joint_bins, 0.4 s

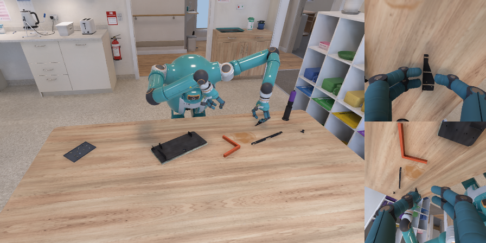R joints 111 34 -41 82 105 -98 -150, 480 71 1004, -25 48 -84, -72 -68 -18, 24, tips 0 -21 145, 12 20 147, -12 20 147. L joints 81 121 -72 131 -83 62 -119, 341 420 794, 0 0 -100, -89 -46 0, 22, tips 0 25 130, 12 -14 131, -12 -14 131. Torso joints 357. Base. Camera 1487 -254 1586, -83 11 -55, 13 99 0

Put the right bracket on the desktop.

128 128 128 128 128 128 128 49 128 128 128 128 128 128 128 128 128 127 127 128 127 128 128 128 25 128 124 128 128 128 128 128 128 128 128 128 128 128
